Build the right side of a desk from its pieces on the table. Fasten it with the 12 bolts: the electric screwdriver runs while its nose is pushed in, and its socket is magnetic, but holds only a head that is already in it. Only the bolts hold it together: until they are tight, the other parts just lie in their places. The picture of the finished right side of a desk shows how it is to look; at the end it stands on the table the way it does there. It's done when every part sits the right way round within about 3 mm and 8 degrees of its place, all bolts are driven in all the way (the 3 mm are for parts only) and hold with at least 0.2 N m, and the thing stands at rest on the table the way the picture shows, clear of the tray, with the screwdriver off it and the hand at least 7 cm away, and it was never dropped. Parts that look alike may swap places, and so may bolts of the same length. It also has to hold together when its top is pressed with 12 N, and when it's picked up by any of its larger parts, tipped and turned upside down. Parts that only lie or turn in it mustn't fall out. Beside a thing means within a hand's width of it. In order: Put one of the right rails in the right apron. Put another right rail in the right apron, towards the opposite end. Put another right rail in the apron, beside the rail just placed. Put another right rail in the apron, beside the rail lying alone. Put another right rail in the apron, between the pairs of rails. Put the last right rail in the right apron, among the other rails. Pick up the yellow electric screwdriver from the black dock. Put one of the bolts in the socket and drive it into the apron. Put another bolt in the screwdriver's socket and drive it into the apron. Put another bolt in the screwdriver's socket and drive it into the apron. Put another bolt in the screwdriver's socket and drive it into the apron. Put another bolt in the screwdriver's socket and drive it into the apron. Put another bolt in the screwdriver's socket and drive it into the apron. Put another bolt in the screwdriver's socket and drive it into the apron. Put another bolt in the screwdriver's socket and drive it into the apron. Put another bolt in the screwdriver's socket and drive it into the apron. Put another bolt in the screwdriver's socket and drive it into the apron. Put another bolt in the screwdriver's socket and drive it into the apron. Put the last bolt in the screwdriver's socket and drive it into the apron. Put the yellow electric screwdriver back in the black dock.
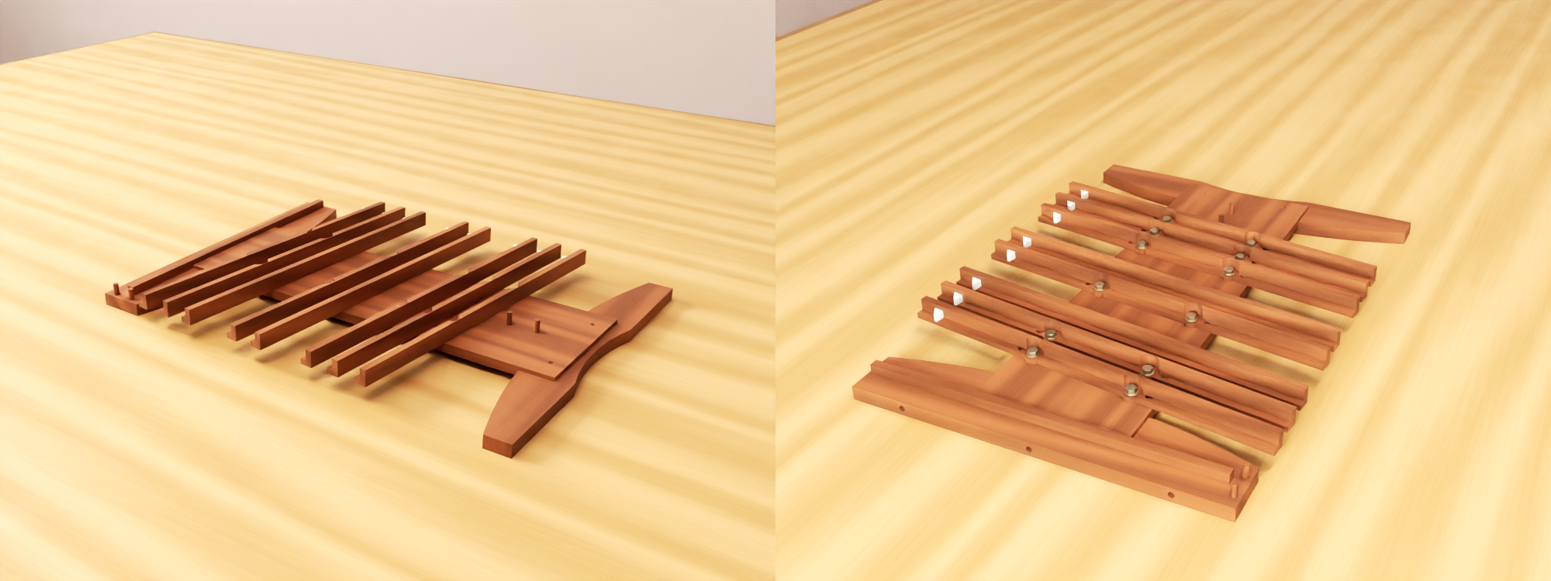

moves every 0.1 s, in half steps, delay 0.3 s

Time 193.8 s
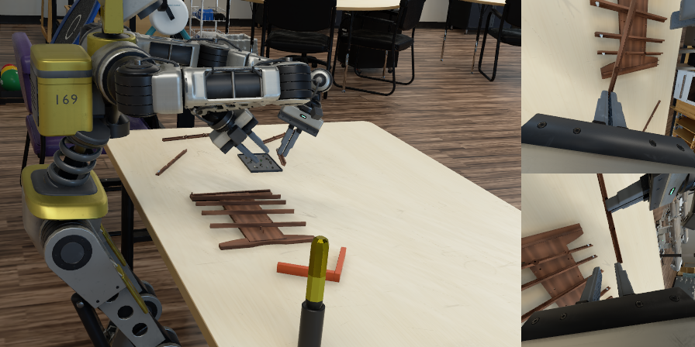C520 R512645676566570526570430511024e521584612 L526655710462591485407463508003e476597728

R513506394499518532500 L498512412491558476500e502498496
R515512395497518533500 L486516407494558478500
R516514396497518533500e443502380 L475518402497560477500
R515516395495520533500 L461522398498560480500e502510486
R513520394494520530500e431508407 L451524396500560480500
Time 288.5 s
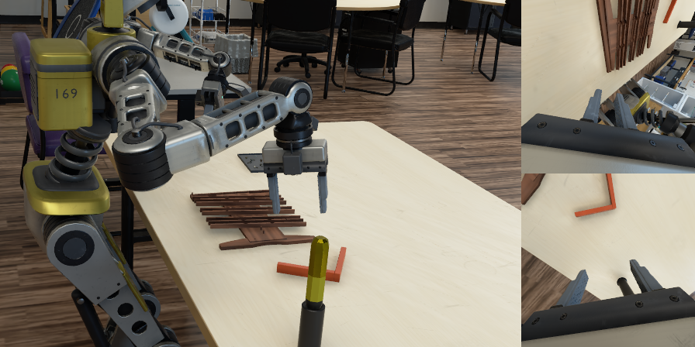C520 R529631561517599499596484476075e460598525 L473647722489571430490429430024e410594775

R519466404509558493500
R517468405511558494500
R513468410511554494500
R510478426509544493500e502484496
R509490447506532496500
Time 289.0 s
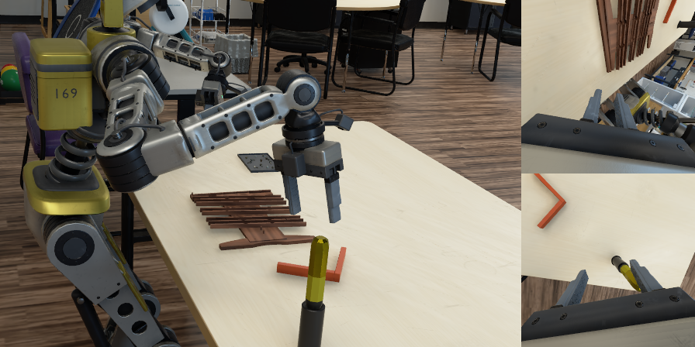C520 R533623537521598499572484432075e456598525 L473647722489571430490429430024e410594775

R508498471503518497500
R506502487501508498500
hold
R501502498
hold
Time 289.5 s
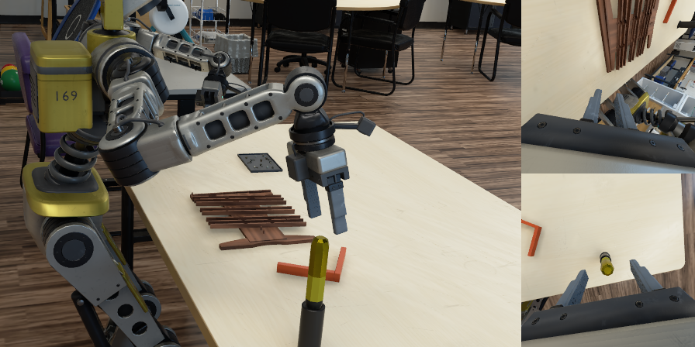C520 R536617518525597499538489408075e457596524 L473647722489571430490429430024e410595775

hold
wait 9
R500500500500500500487
R500504500499500502500
R499512502499500506500
R497524501502500516500
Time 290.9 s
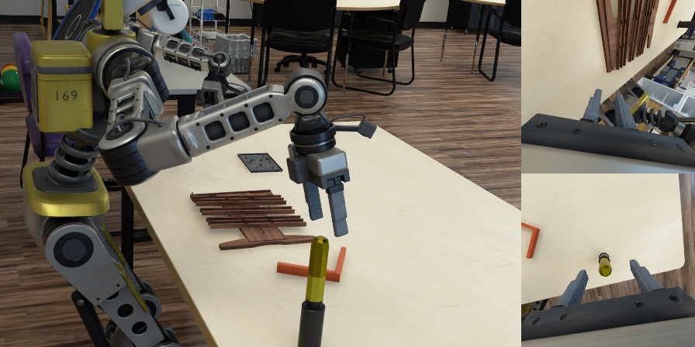C520 R536618517525597498537489408074e457595524 L473647722489571430490429430024e410595775

R493538501503500523485
R492552503503500528500
R490562502503500528500
R492562503502500520500
R495558502501500509500
